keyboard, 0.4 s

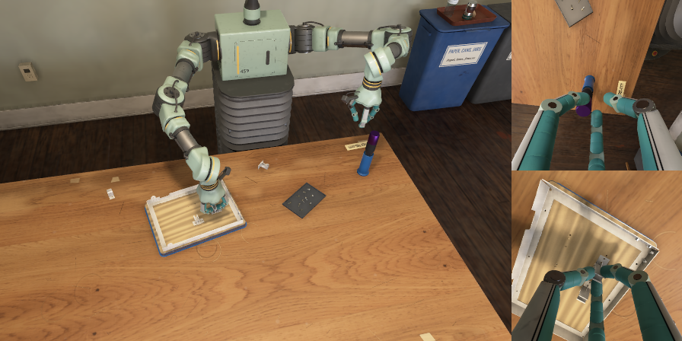R -130 1094 851, 2 99 17, 40 14 -90, 10, tips 0 -11 144, 12 8 145, -12 7 144. L 396 904 1099, 0 100 0, -76 0 64, 24, tips 0 20 147, 18 -10 146, -17 -10 146. Base. Camera 1165, 1 73 68, 100 -2 0

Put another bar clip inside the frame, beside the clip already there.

R> f7 x10
